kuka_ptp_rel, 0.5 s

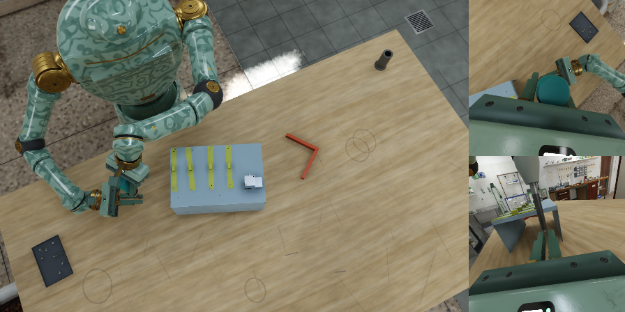R joints 28 43 -19 103 140 -51 115, 554 -165 101, 41 91 0, 91 -41 0, 8. L joints 110 -9 -64 68 109 -109 55, 561 -163 274, 26 -38 -89, -82 -57 0, 34. Torso joints 187. Base. Camera 943 8 1384, -29 13 -95, 43 90 0

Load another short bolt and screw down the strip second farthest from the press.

R: PTP_REL {A1 0.31, A2 0.29, A3 -0.17, A4 0.54, A5 -0.33, A6 0.50, A7 0.59}
R: GRIP(8.8)
L: GRIP(0.5)
